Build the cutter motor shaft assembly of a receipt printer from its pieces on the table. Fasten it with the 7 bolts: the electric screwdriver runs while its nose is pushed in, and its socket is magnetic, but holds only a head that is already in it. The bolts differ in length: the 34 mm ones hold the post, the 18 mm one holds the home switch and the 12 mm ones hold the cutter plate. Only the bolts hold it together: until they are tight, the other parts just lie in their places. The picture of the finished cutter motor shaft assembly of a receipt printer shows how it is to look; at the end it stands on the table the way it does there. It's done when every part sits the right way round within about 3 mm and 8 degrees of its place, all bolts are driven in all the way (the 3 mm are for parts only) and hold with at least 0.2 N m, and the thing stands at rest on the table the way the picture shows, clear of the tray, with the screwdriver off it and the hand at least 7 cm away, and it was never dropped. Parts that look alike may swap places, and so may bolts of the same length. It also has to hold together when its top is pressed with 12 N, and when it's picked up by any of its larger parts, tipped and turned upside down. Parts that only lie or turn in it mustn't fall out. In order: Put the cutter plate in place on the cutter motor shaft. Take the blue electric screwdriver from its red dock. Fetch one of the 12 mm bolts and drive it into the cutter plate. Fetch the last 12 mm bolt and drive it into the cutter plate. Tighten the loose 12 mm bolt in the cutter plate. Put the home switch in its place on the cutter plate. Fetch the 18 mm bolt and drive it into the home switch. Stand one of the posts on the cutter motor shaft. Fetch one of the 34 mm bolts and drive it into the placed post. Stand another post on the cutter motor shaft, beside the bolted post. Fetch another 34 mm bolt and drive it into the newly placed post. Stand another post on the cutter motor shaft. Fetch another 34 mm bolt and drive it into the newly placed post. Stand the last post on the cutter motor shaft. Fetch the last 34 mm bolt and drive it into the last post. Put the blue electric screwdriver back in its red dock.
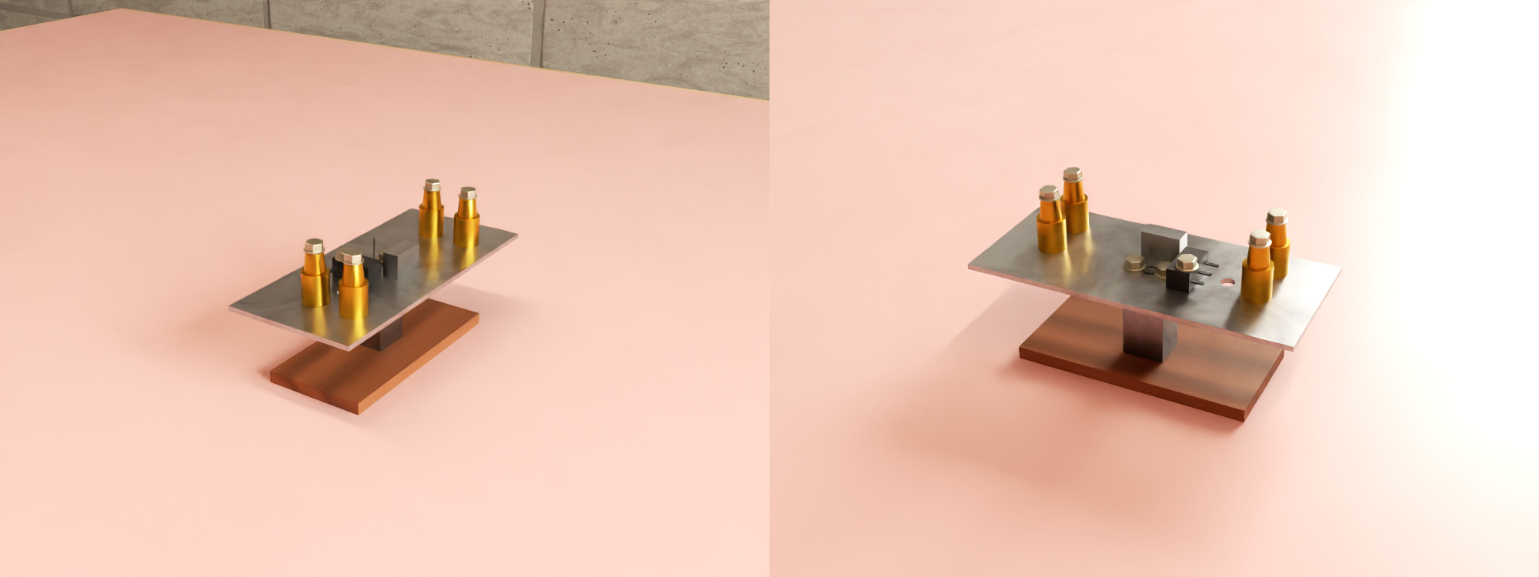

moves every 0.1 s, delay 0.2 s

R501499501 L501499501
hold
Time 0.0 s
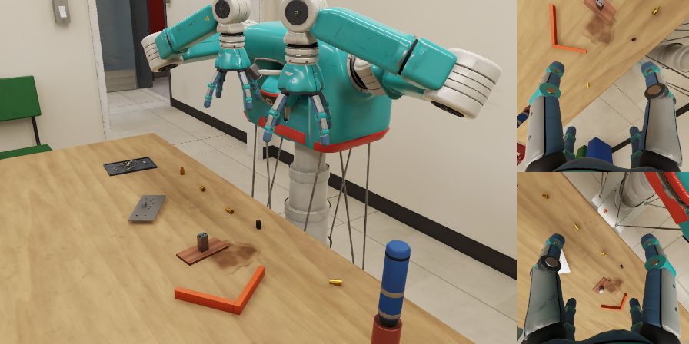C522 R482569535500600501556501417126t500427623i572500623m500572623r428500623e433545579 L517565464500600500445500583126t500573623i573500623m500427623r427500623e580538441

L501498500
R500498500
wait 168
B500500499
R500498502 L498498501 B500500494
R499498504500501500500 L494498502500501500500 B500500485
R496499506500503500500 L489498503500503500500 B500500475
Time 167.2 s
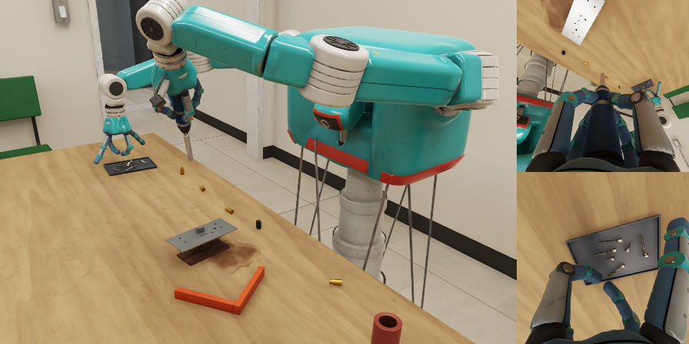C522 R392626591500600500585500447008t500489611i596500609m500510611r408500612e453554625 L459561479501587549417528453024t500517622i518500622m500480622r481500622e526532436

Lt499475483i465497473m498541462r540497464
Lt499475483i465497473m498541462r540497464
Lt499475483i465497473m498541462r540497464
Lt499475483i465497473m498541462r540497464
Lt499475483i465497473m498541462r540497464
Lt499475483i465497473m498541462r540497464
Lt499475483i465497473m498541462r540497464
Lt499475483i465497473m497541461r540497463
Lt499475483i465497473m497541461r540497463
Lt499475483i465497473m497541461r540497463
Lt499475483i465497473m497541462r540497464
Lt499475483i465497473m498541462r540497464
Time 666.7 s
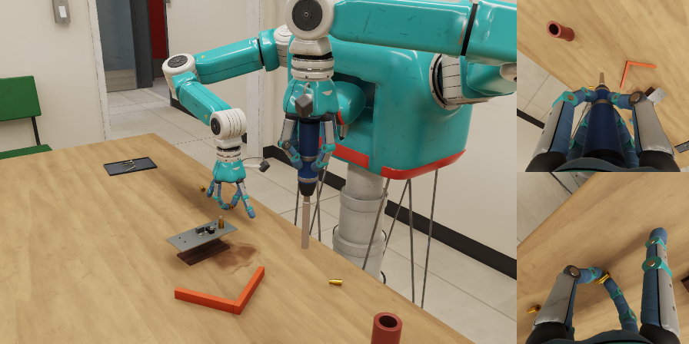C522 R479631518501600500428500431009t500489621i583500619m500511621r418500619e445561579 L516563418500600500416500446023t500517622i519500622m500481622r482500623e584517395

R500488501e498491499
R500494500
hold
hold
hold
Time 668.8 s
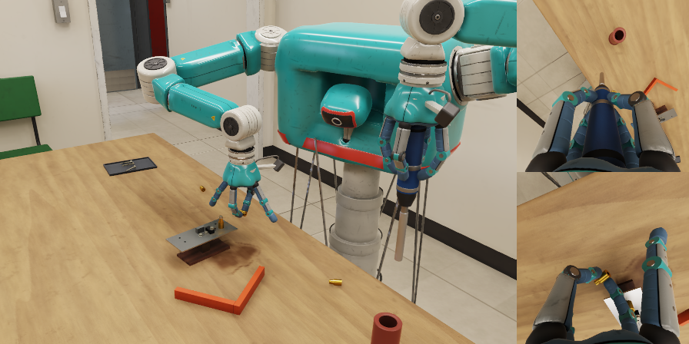C522 R488624494501600500450500413009t500489621i583500619m500511621r418500619e436557542 L551563409501600501434501425023t500517622i519500622m500481622r482500623e623517408

L500497502
R500499502m500497499 L500498502
L500498501
hold
Rm500496498 B500500500
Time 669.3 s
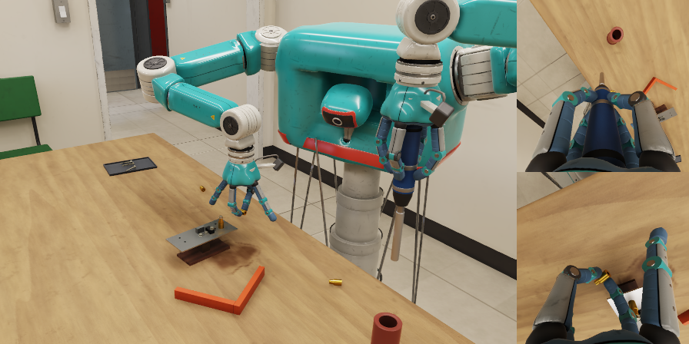C522 R488624495501600500450501414009t500489621i583500619m500511621r418500619e436557543 L550563409501600500434501425023t500517622i519500622m500481622r482500623e622517408

hold
hold
L499498501
R499499500
L500497501
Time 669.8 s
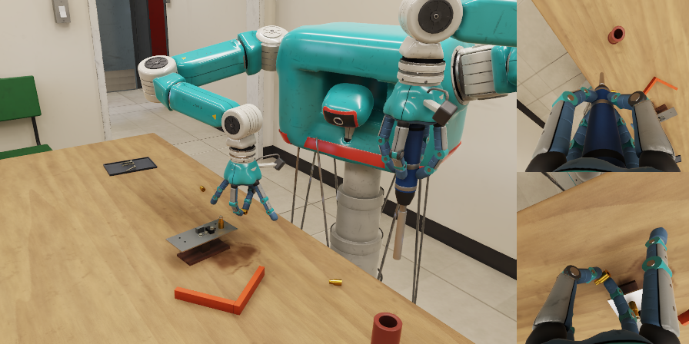C522 R488624495500600500450500413009t500489621i583500619m500511621r418500619e436557543 L551563410500600500434501425023t500517622i519500622m500481622r482500623e623517409

hold
hold
R500499501
hold
hold
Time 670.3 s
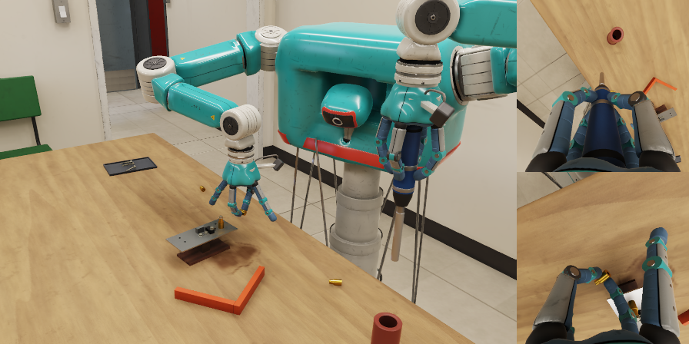C522 R487624494501600500450501413009t500489621i583500619m500511621r418500619e436557543 L550563409501600500434501425023t500517622i519500622m500481622r482500623e622517408

hold
R501492500
R501484498
R503477490500499500500
R506473480500498500500 L502498501
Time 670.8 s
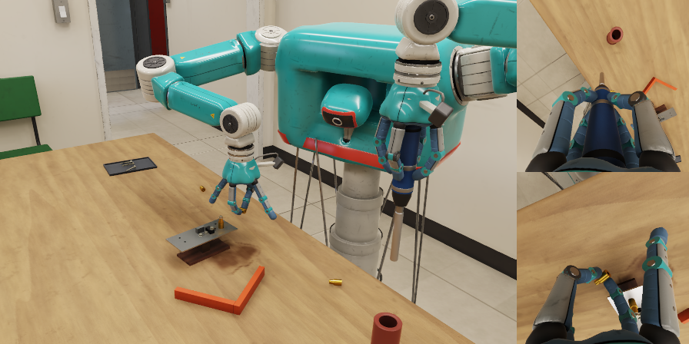C522 R487622494501600500450500414009t500489621i583500619m500511621r418500619e435557543 L550563409501600500434501425023t500517622i519500622m500481622r482500623e622517408

R511476468500496500500
R514485460500496500500
R516492455500495500500
R516496453500495500500
R516499453500495500500
